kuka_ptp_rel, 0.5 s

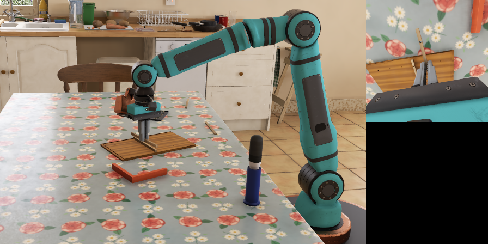R joints 35 10 102 0 68 60, 614 -387 832, 0 1 -100, 100 -9 0, 5. Base. Camera 1615 878 1395, -65 -70 -30, -74 68 3

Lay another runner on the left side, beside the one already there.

PTP_REL {A1 4.28, A2 2.47, A3 0.29, A4 0.26, A5 -2.72, A6 -2.06}
GRIP(6.0)
